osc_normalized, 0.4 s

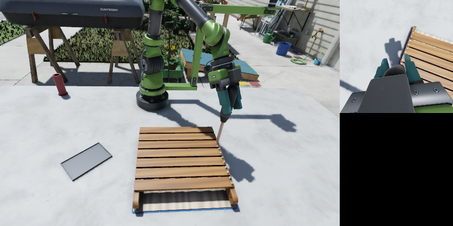R 381 251 230, 46 27 -84, 50 -87 0, 38. Camera 838 10 551, -80 8 -60, 7 100 5

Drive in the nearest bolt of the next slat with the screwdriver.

[-0.049, 0.004, -0.015, 0.000, 0.000, 0.000, 1.00]
